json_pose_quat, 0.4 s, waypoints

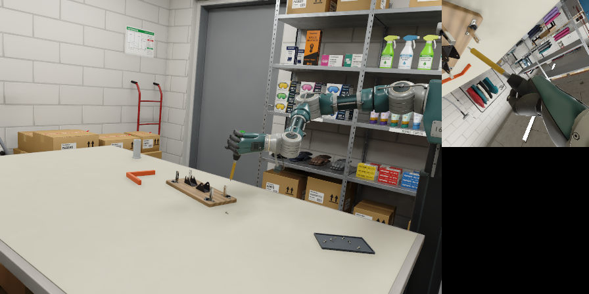R 504 -629 236, -7 -98 16, 96 -11 -25, 0, tips 35 64 102, 20 38 67, 5 37 66, -9 34 61, -23 33 58. Base. Camera 1483 64 420, -79 -58 -18, -60 79 9
{"arm": {"position": [0.504, -0.629, 0.236], "rotation": [0.443, 0.415, 0.499, -0.619], "gripper": 0.000, "thumb": [0.035, 0.064, 0.102], "index": [0.020, 0.038, 0.067], "middle": [0.005, 0.037, 0.066], "ring": [-0.009, 0.034, 0.061], "little": [-0.023, 0.033, 0.058]}, "base": [0.000, 0.000, 0.000]}

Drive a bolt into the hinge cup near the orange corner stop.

{"arm": {"position": [0.491, -0.680, 0.243], "rotation": [0.453, 0.461, 0.464, -0.605], "thumb": [0.034, 0.065, 0.102], "index": [0.021, 0.047, 0.056], "middle": [0.005, 0.045, 0.059], "ring": [-0.010, 0.045, 0.056], "little": [-0.022, 0.040, 0.049]}}
